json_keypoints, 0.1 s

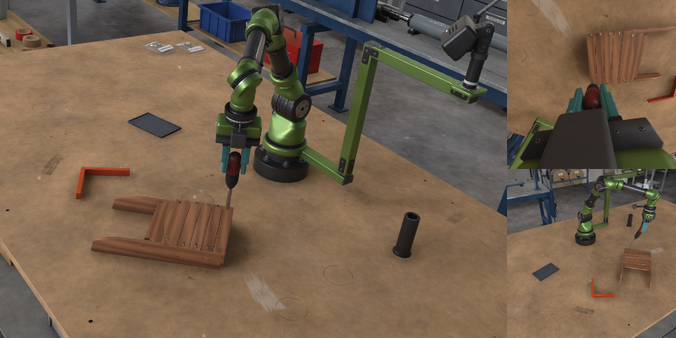R 376 222 991, -5 -7 -100, 79 -61 0, 31. Camera 1159 1131 1696, -59 -63 -51, -77 62 11
{"arm": {"points": [382.6, 230.5, 1110.9, 355.9, 237.0, 991.3, 396.4, 206.0, 991.5]}}

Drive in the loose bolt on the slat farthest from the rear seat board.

{"arm": {"points": [392.9, 230.5, 1121.4, 385.7, 237.8, 1001.5, 401.6, 225.7, 1001.4]}}
